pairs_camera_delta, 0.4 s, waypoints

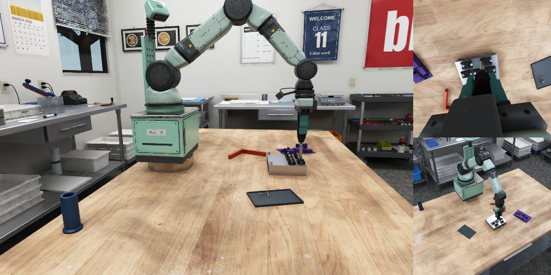R 363 -29 1038, 2 97 22, -16 22 -96, 33. Camera 372, -2 -98 -22

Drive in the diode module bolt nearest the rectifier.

position x=-1 y=+7 z=+1 rotation rx=-0.2 ry=+0.1 rz=-0.1 grip=-33
